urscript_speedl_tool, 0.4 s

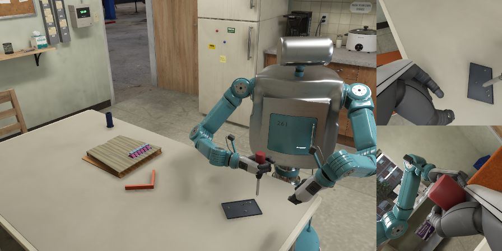R 314 671 1062, 98 1 19, 19 6 -98, 0, tips 35 65 102, 20 39 66, 5 39 65. L 359 721 935, -10 68 73, 66 -50 56, 14, tips 15 -26 124, 15 -68 125, 7 -44 74. Base. Camera 899, -1 43 90, 100 3 0

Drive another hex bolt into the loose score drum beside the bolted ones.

speedl(in_tool([0.000, 0.000, 0.000, 0.00, 0.00, 0.00]), a=5) # right
rq_move(255) # right
set_thumb([0.000, 0.000, 0.000]) # right
set_index([0.000, 0.000, 0.000]) # right
set_middle([0.000, 0.000, 0.000]) # right
speedl(in_tool([0.000, 0.000, 0.000, 0.00, 0.00, 0.00]), a=5) # left
rq_move(217) # left
set_thumb([0.000, 0.000, 0.000]) # left
set_index([0.000, 0.000, 0.000]) # left
set_middle([0.000, 0.000, 0.000]) # left
set_base([-0.001, -0.008, -0.008])
